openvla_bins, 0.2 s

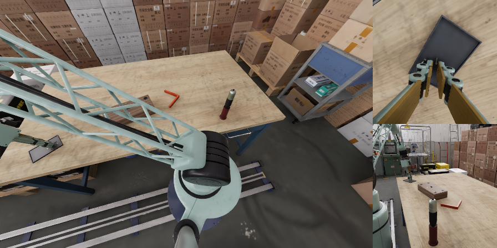R -785 113 698, 7 41 91, -94 -28 20, 11. Base. Camera 668, 0 -57 -82

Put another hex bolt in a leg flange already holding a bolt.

128 129 129 128 128 128 16 128 128 128
